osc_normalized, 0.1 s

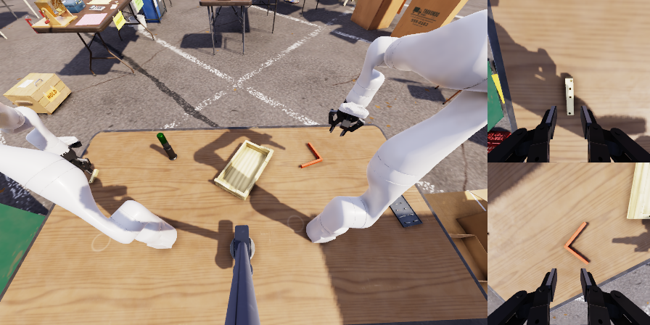R 420 -427 1022, 0 0 -100, 54 84 0, 36. L 368 769 835, -7 -1 -100, 3 -100 0, 36. Camera -90 -2 1573, 54 -2 -84, -3 -100 0

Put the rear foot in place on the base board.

[0.000, 0.000, 0.000, 0.000, 0.000, 0.000, 0.15, 0.032, 0.000, -0.044, 0.002, 0.042, 0.016, 0.15]
